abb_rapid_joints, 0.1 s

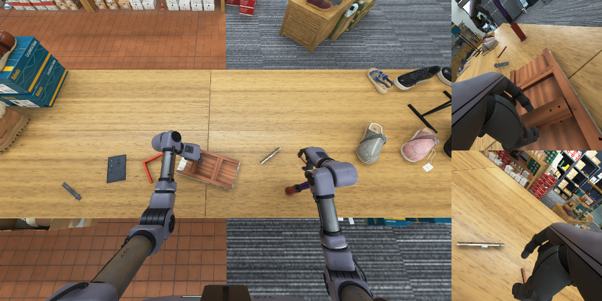R joints -8 21 117 16 -70 10, 439 -351 931, 0 1 -100, 100 0 0, 26, tips 15 18 124, 23 75 126, 5 44 74, -11 40 66, -27 38 59. L joints 21 -1 71 38 -93 -94, 482 156 817, 3 -3 -100, 9 100 -3, 13, tips 15 -27 124, 22 -65 126, 5 -45 62, -12 -43 56, -28 -40 51. Torso joints 558. Base. Head 0 69. Camera 216 0 1645, 36 0 -93, 0 -100 0
T_ROB_R: MoveAbsJ [-8.1,20.8,116.7,15.7,-70.5,9.6], vmax, fine, tool0;
T_ROB_R: g_MoveTo 25.9;
T_ROB_R: Set_thumb [14.7,18.2,124.4];
T_ROB_R: Set_index [23.0,74.8,125.7];
T_ROB_R: Set_middle [5.0,43.5,74.3];
T_ROB_R: Set_ring [-11.3,40.2,66.0];
T_ROB_R: Set_little [-27.1,37.7,59.4];
T_ROB_L: MoveAbsJ [20.6,-0.8,71.2,38.0,-92.9,-93.6], vmax, fine, tool0;
T_ROB_L: g_MoveTo 13.1;
T_ROB_L: Set_thumb [14.9,-26.8,123.9];
T_ROB_L: Set_index [22.0,-64.6,126.1];
T_ROB_L: Set_middle [5.0,-45.1,62.5];
T_ROB_L: Set_ring [-11.8,-42.6,55.7];
T_ROB_L: Set_little [-27.7,-40.1,51.1];
Set_torso [557.9];
Set_base [0.0,0.0,0.0];
Set_head [0.0,68.7];

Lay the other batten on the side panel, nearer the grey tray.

T_ROB_R: g_MoveTo 25.6;
T_ROB_R: Set_thumb [14.8,19.0,124.4];
T_ROB_R: Set_index [22.4,74.8,125.7];
T_ROB_R: Set_middle [5.0,43.7,73.7];
T_ROB_R: Set_ring [-11.5,40.2,66.1];
T_ROB_L: MoveAbsJ [20.5,0.1,70.5,39.8,-91.9,-94.9], vmax, fine, tool0;
T_ROB_L: g_MoveTo 0.0;
T_ROB_L: Set_thumb [17.3,-38.7,120.9];
T_ROB_L: Set_index [21.0,-51.9,121.9];
T_ROB_L: Set_middle [5.0,-45.0,62.8];
T_ROB_L: Set_ring [-11.6,-42.7,55.6];
T_ROB_L: Set_little [-27.5,-40.2,51.0];
Set_base [0.0,0.1,0.0];
